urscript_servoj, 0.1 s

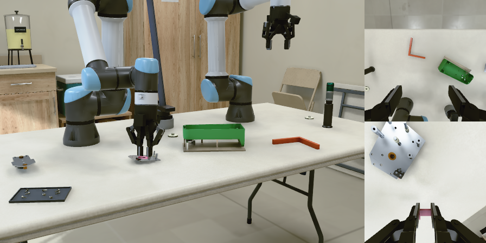R joints -5 9 128 144 95 46, 528 -353 72, 11 -11 -99, 78 62 2, 22. L joints 6 -3 87 83 89 6, 505 236 393, 0 -1 -100, 0 -100 1, 85. Camera 1699 -909 452, -84 50 -21, 51 86 0
servoj([-0.0941, 0.1518, 2.2362, 2.5080, 1.6632, 0.8024]) # right
rq_move(190) # right
servoj([0.1050, -0.0599, 1.5132, 1.4480, 1.5599, 0.1057]) # left
rq_move(0) # left

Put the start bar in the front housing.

servoj([0.0493, 0.1152, 2.2993, 2.6565, 1.7599, 0.6715]) # right
rq_move(255) # right
servoj([0.1300, -0.0353, 1.5300, 1.4666, 1.4842, 0.1384]) # left
rq_move(119) # left
